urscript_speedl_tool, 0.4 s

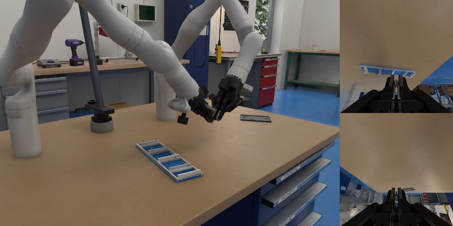R 138 276 966, 52 71 48, -67 0 74, 6. L 181 275 1004, -45 79 -41, 67 0 -74, 10. Camera 408, 0 26 96, 100 -1 0

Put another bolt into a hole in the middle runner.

speedl(in_tool([0.016, 0.066, -0.041, -0.01, 0.12, -0.41]), a=5) # right
rq_move(255) # right
speedl(in_tool([0.084, -0.025, -0.086, 0.00, 0.14, 0.18]), a=5) # left
rq_move(225) # left
